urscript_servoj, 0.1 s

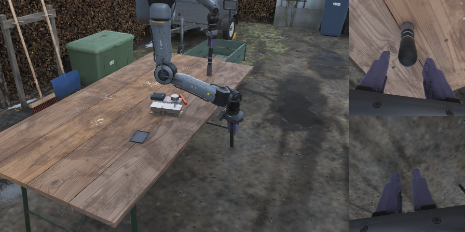R joints -1 8 10 77 -45 -66 -16, 413 -289 94, 11 14 -98, -77 64 0, 20. L joints 60 75 -99 54 -53 15 100, 338 717 246, 1 1 -100, -42 91 0, 52. Torso joints 664. Base. Camera 177 -1749 975, -4 87 -48, 100 5 0
servoj([-0.0210, 0.1434, 0.1764, 1.3450, -0.7863, -1.1437, -0.2848]) # right
rq_move(201) # right
servoj([1.0532, 1.3046, -1.7346, 0.9377, -0.9306, 0.2574, 1.7380]) # left
rq_move(114) # left
set_torso([0.664])
set_base([0.000, 0.000, 0.0000])

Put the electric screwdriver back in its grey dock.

servoj([-0.0213, 0.1435, 0.1767, 1.3458, -0.7866, -1.1443, -0.2845]) # right
servoj([1.0987, 1.3528, -1.7133, 0.9962, -0.9937, 0.2264, 1.7238]) # left
set_base([0.000, 0.000, 0.0002])
